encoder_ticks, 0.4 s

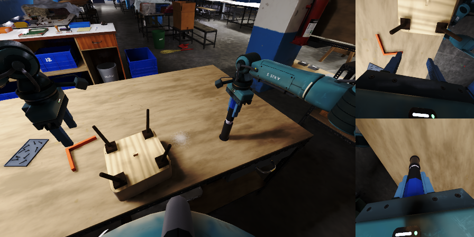R joints 86 29 -89 57 -92 88 -75, 604 -236 171, 0 0 -100, 97 22 0, 32. L joints 85 69 -74 115 -87 101 -23, 400 312 257, 0 0 -100, -93 -36 0, 65. Torso joints 398. Base. Head 0 42. Camera 113 0 573, 74 0 -67, 0 -100 0
3027,2374,1035,2697,996,3044,1200,32,3016,2830,1204,3353,1061,3196,1785,65,398,0,0,2048,2049,2527

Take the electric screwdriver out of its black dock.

3073,2375,1048,2702,1011,3096,1203,0,2973,2883,1190,3308,1025,3149,1848,110,398,0,0,2048,2048,2527
